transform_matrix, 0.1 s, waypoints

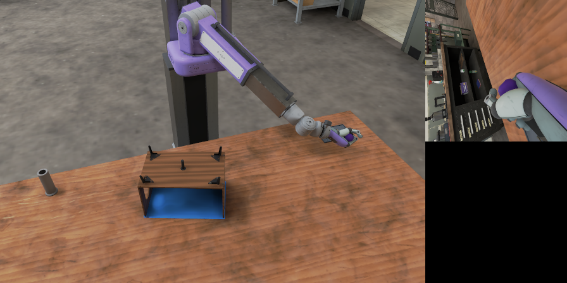R 627 529 102, -10 98 18, 64 20 -74, 0, tips 36 65 102, 19 31 74, 5 29 74, -8 26 69, -20 27 69. Base. Camera 1567 -364 1031, -74 20 -64, 29 96 -3
matrix: 0.758 0.644 -0.104 0.627 -0.039 0.204 0.978 0.529 0.651 -0.737 0.180 0.102; gripper: 0.000; thumb: 0.036 0.065 0.102; index: 0.019 0.031 0.074; middle: 0.005 0.029 0.074; ring: -0.008 0.026 0.069; little: -0.020 0.027 0.069
base: 0.000 0.000 0.000

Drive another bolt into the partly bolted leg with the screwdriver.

matrix: 0.701 0.703 -0.119 0.621 -0.046 0.211 0.976 0.528 0.711 -0.679 0.181 0.128; thumb: 0.034 0.069 0.100; index: 0.020 0.030 0.066; middle: 0.006 0.028 0.072; ring: -0.009 0.029 0.053; little: -0.017 0.027 0.052
